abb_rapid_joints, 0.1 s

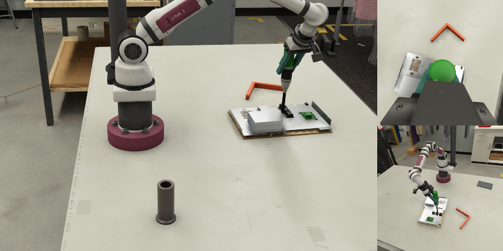R joints 0 49 66 3 90 -142, 482 116 923, -13 49 -86, 97 25 0, 33. Camera 1 -1324 1496, 11 88 -47, 99 -11 2
MoveAbsJ [0.2,49.0,66.0,3.4,89.8,-141.7], vmax, fine, tool0;
g_MoveTo 33.2;

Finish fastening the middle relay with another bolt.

MoveAbsJ [0.2,49.1,66.1,3.6,89.5,-141.7], vmax, fine, tool0;
g_MoveTo 23.7;
